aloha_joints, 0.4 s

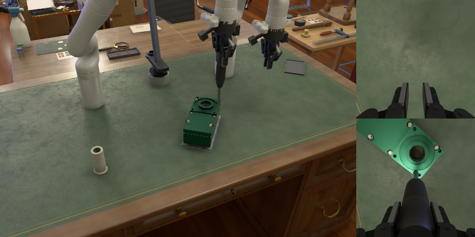R joints 43 35 -20 65 12 82 29, 384 104 281, 1 0 -100, -100 0 -1, 36. L joints -38 13 -47 114 11 58 84, 385 318 221, 0 0 -100, -99 16 0, 17. Camera 1319 -482 829, -73 32 -60, 40 91 0
[-0.662, 0.233, -0.823, 1.984, 0.199, 1.004, 1.473, 0.20, 0.749, 0.607, -0.348, 1.136, 0.203, 1.428, 0.502, 0.42]

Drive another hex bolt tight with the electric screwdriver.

[-0.662, 0.233, -0.823, 1.984, 0.199, 1.004, 1.473, 0.20, 0.749, 0.612, -0.347, 1.150, 0.205, 1.413, 0.500, 0.30]
